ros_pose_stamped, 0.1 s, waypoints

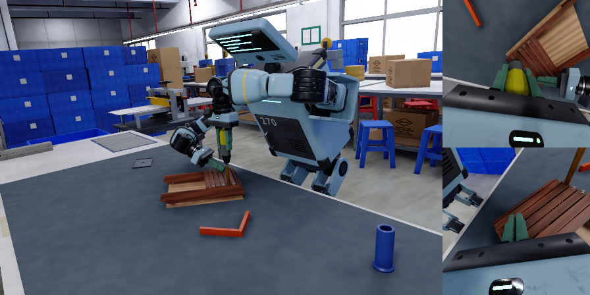R 394 -46 72, -44 75 -49, 86 50 0, 3. L 469 90 208, 1 1 -100, 9 -100 -1, 33. Base. Camera 1129 1002 513, -56 -79 -27, -80 59 -8
right_pose: {position: {x: 0.3935, y: -0.0458, z: 0.0720}, orientation: {x: -0.430, y: -0.750, z: -0.251, w: 0.436}}
right_gripper: {position: 0.0034}
left_pose: {position: {x: 0.4686, y: 0.0899, z: 0.2079}, orientation: {x: -0.999, y: -0.046, z: -0.004, w: 0.003}}
left_gripper: {position: 0.0333}
base: {forward: 0.0000, left: 0.0000, turn_left: 0.000}

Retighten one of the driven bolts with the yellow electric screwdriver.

right_pose: {position: {x: 0.3925, y: -0.0458, z: 0.0682}, orientation: {x: -0.433, y: -0.752, z: -0.245, w: 0.432}}
right_gripper: {position: 0.0067}
left_pose: {position: {x: 0.4692, y: 0.0898, z: 0.2036}, orientation: {x: -0.999, y: -0.047, z: -0.001, w: 0.001}}
left_gripper: {position: 0.0014}
base: {forward: 0.0000, left: -0.0005, turn_left: 0.000}
